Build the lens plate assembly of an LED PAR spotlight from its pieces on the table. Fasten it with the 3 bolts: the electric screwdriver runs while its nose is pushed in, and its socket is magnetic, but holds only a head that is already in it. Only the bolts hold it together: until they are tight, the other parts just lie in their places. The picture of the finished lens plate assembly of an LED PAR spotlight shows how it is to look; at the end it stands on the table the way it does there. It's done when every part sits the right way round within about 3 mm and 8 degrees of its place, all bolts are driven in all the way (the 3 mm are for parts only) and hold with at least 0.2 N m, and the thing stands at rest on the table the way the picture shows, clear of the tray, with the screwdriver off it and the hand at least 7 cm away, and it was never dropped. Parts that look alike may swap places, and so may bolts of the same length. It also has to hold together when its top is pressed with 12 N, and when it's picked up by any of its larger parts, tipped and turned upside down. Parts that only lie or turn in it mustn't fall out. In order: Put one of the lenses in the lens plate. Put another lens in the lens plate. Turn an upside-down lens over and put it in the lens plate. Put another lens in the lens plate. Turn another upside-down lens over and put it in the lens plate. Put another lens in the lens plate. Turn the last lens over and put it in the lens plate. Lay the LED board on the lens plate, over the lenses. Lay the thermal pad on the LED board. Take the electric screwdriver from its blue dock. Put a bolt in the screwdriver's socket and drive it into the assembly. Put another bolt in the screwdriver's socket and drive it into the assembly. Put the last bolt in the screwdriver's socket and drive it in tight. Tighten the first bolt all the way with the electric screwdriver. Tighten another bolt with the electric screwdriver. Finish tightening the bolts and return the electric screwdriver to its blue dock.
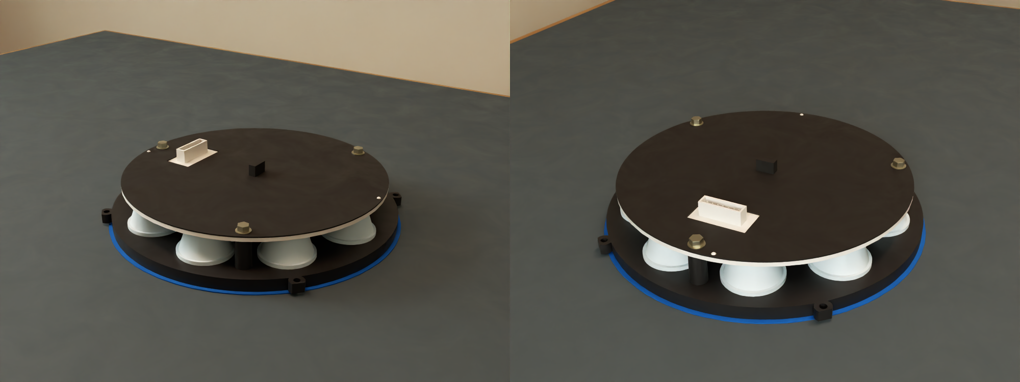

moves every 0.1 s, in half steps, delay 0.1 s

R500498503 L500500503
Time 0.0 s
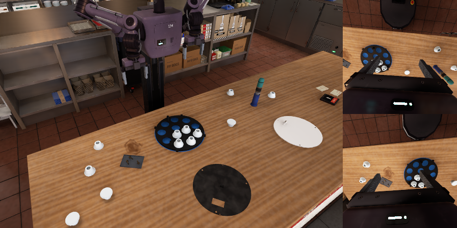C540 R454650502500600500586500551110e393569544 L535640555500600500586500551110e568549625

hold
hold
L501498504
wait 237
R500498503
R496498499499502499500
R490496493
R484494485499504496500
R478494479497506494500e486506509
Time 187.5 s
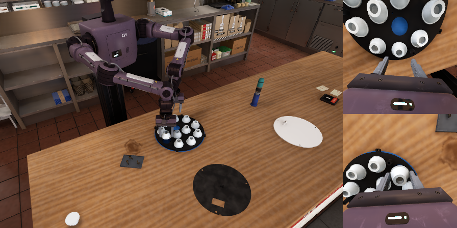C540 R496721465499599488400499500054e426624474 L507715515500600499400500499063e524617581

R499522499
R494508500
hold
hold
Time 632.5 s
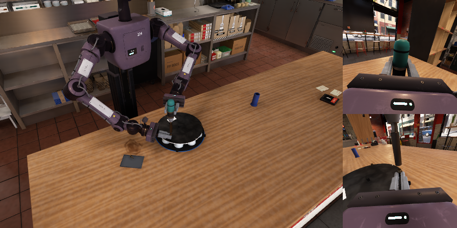C540 R503711455597516484484501401005e382646474 L501664451481496402402499519036e538644588

R500484500
R500482500
R499486501
R499488504
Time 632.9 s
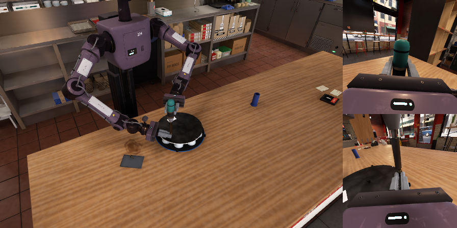C540 R503708455597516484484501401005e381644473 L501664451481496402402499519036e538644588

R500490503
R500492503
R500492503
R500492503
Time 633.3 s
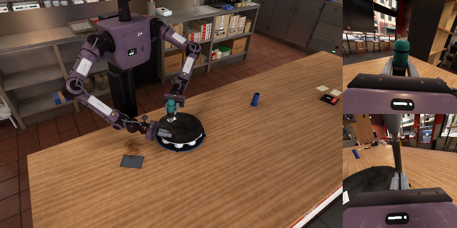C540 R503707455597517484484501401005e380643473 L501664451481496402402499519036e538644588

hold
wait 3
R501492501
R501488501
R501484501
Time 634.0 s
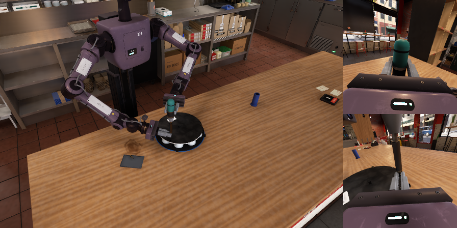C540 R503707455597517484484501401005e380643473 L501664451482495402402499519036e538644588

R501482501
R501484501
hold
hold
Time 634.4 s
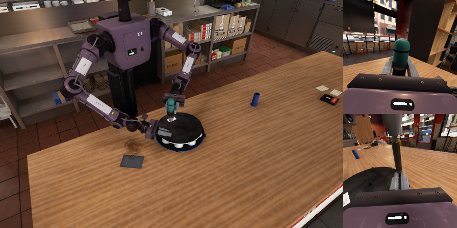C540 R503705455597517484484501401005e379642473 L501663450482495402402499518036e538644588

hold
R499496504500500500500
R497496503500500506500
R497496503500500508500
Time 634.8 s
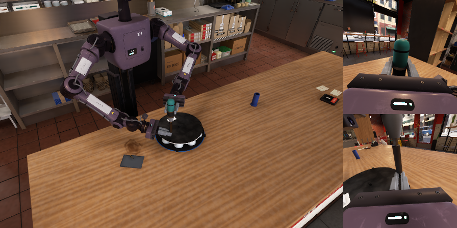C540 R503705455597518484484501401005e379642473 L501663450481495402402500519036e538644588

R497498503502500507500
R500500503501500504500
R500500503500500503500
hold
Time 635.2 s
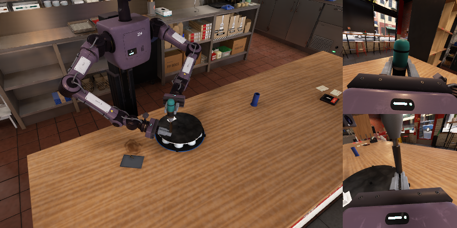C540 R503705455596523485484501401005e378640472 L501664451482495402402499519036e538644588

hold
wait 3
R501498501500500500515
R501498501500500500511
R497500503500500500520 L499498504
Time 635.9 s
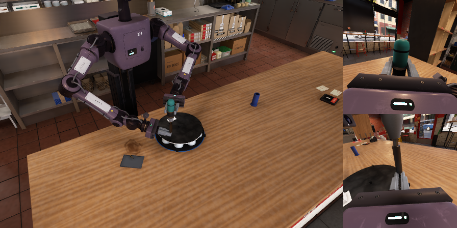C540 R503705455596524485484501401005e378640472 L501664451482495402402499518036e538644588

R485504505
R472506506500500500537
R459510511
R454512511500500500534 L500496503
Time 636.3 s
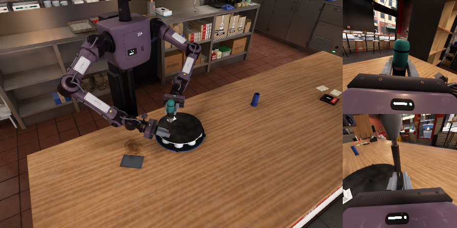C540 R500706455596524485484501401016e376639473 L501665451481496402402499519036e538644588

R462510511 L499508504
R476506508 L500522506
L500534506
L499540507
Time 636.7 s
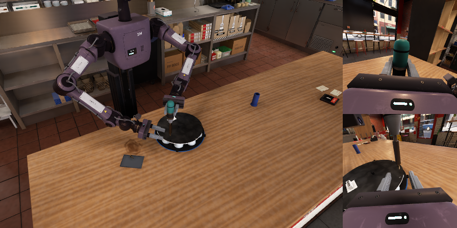C540 R492708457596524485484501401050e372639474 L501667451481496402402499519036e537646588

L497534506
L499518504
L499506504
hold
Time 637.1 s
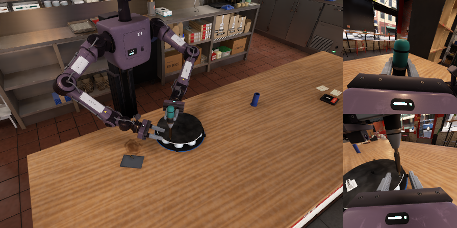C540 R492709457596524485484501401050e371639474 L500675451481496402402499519036e535650587

hold
L500496503
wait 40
L501500501
L503504500
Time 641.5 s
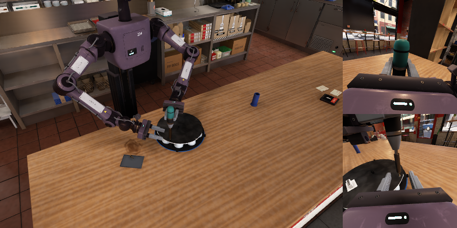C540 R492709457596524485484501401050e371639474 L500675451481496402402499519036e534650587

L501506501
L501504504
L499502504
L500502503e497498492
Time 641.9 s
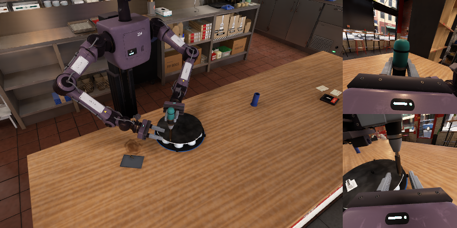C540 R492709457596524485484501401050e371639474 L501677451481496402402499519036e534651587

Re507496496
L500498503
hold
hold
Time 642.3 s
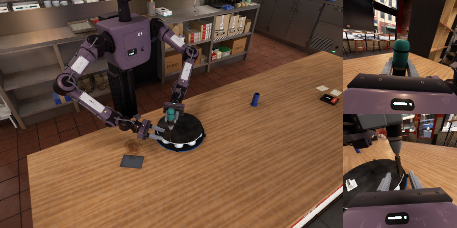C540 R492709457596524485484501401050e372638474 L501678451481496402402499519036e534650586

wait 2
L501496501
L503494500
hold
L503494503
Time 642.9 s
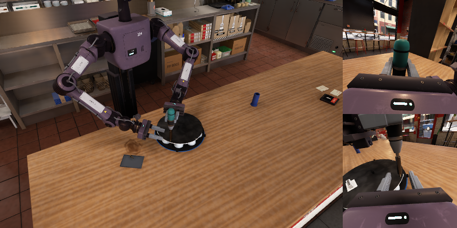C540 R492709457596524485484501401050e372638474 L501678451481496402402499519036e534650586

L503496503
hold
hold
L499496504
L499500504
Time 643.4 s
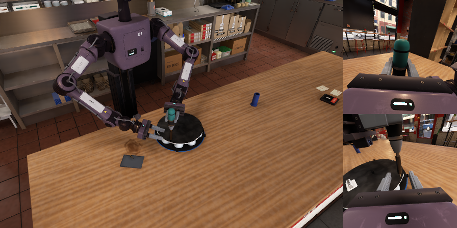C540 R492709457596524485484501401050e372638474 L501678450481496402402498519036e534650586

L499504504
L497506503
L497506503
L499502504
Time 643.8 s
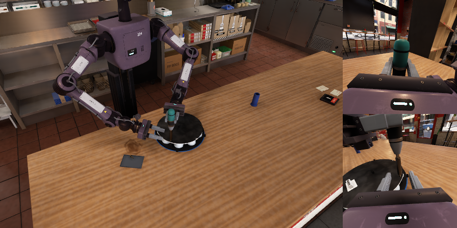C540 R492709457596524485484501401050e372638474 L501679451482496402402499519036e533651586

L500500503
hold
hold
R499498501
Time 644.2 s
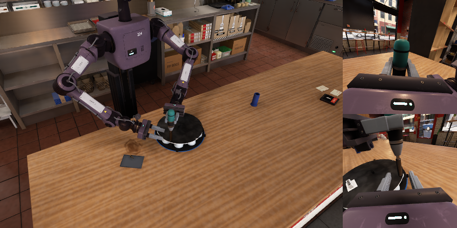C540 R492709457596524485484501401050e372638474 L501680451481496402402499519036e533651586

hold
hold
R500498503
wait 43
L500500503
L501504504
L501506504
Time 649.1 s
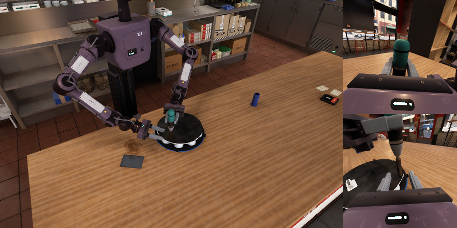C540 R492709457596524485484501401050e372638474 L501680451481496402402499519036e533651586

L500508503
hold
hold
hold
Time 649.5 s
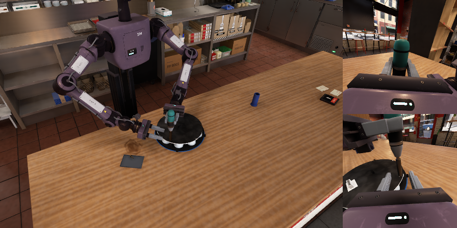C540 R491709457596524485484501401050e372638474 L501680451481495402402498519036e532652585

L500506503
hold
hold
L503506503
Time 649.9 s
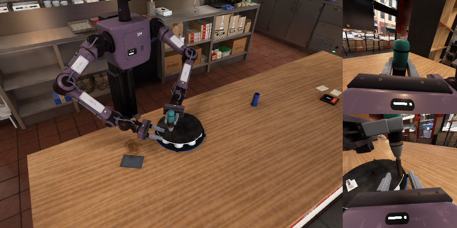C540 R491709457596524485484501401050e372638474 L501681451481495402402498519036e532652585

hold
hold
hold
L500508503
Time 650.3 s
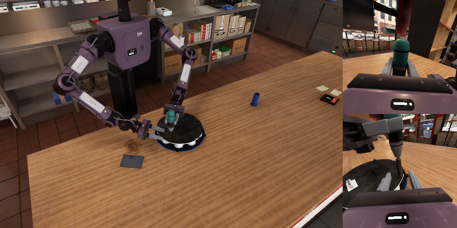C540 R492709457596524485484501401050e372638474 L501681451481495402402498519036e532652585

hold
hold
hold
hold
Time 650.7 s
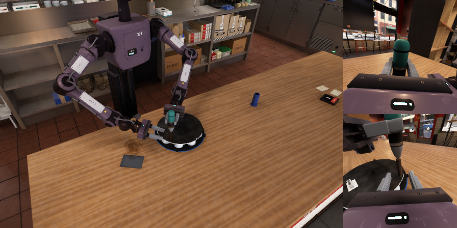C540 R492709457596524485484501401050e372638474 L501681451482495402402499519036e532652585

hold
hold
hold
hold
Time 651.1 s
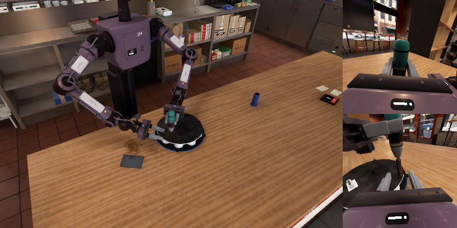C540 R492709457596524485484501401050e372638474 L501681451482495402402499519036e532652585

hold
hold
hold
hold
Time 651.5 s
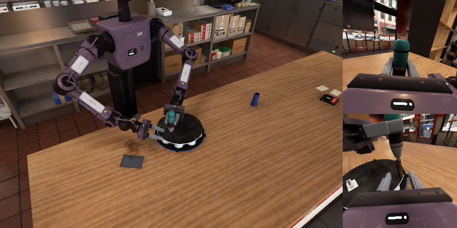C540 R492709457596524485484501401050e372638474 L501681451482495402402499519036e532653585

hold
hold
hold
hold
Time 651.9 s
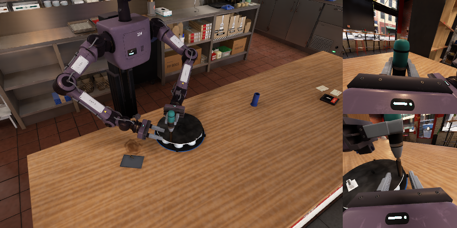C540 R492709457596524485484501401050e372638474 L501681451482495402402499519036e532653585

hold
hold
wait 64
R497500500500500503503 L500496503
R493500496502500510500 L499488504
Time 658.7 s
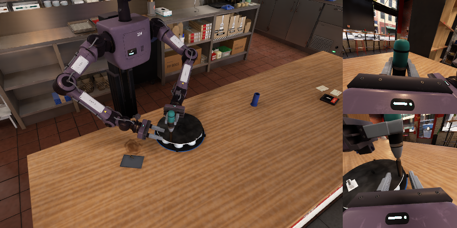C540 R492709457596524485484501401050e372638474 L501681451481495402402499519036e532653585

R487502490503500517495 L499478504
R479504485505500524500 L499466504
R471506481505500532488 L497448517500504500500
R468506478505500535500 L495442540500512500500
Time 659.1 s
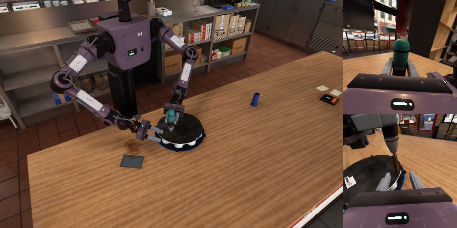C540 R489710454592535485484502401053e369634474 L501678450482496402402499519036e534651586

R470508477506500537495 L491446564497522500500
R470508477506500537500 L485462588497532500500
R468506475506500537496 L481474604500536500500
R466506475508500538500 L481476609500538500500e532460567
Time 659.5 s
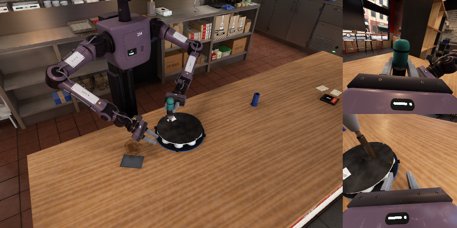C540 R482712448579559487483502401037e366627474 L499668464467496406406499533036e543643597

R464506477508500538496 L479476611497540500500
R464508477506500537500 L481478609497540500500
R464508477506500537496 L482480608497538500500
R464506477508500538500 L485480602499536501500
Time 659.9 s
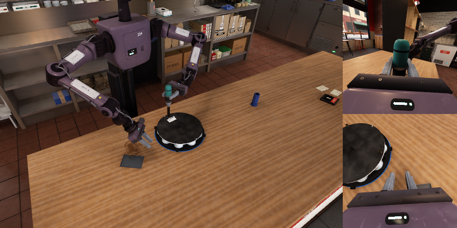C540 R474714442560580491482502402029e369623472 L495664487441496419419499559036e549634613

R464504477508500538496 L487482585500530500500
R463504478506500537500 L490488560499520499500
R461504477505500538496e568480485 L492492534497512500500
R463504475505500538500 L496496516
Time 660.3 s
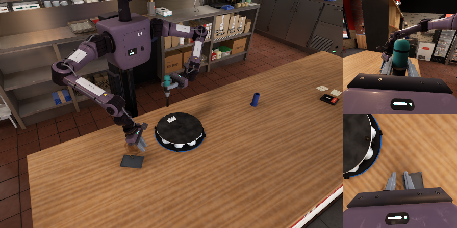C540 R466715437536593496481503402021e378620469 L493661505426496433433500574036e550629624

R466502475506500537497 L500496506500502500500
R467502479506500534500 L500498503
R473500485505498527500
R481498490503500520500
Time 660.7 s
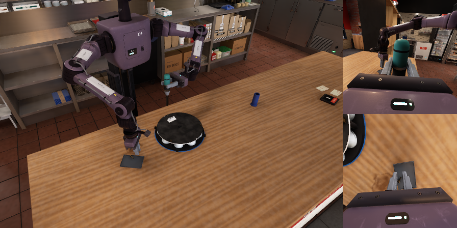C540 R458716431509600501481503402014e393617467 L492660507424496435435500576036e550629625

R489496495500500511500
R494498500
R497498503500500500503
hold
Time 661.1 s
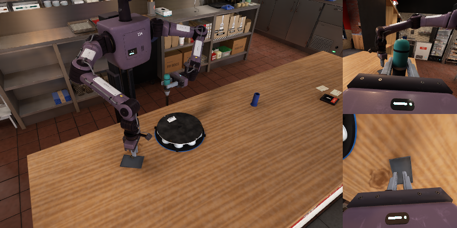C540 R456716429500600502481502402014e399617467 L492660507424495435435500576036e550629625

hold
hold
R500500503500500500495
hold
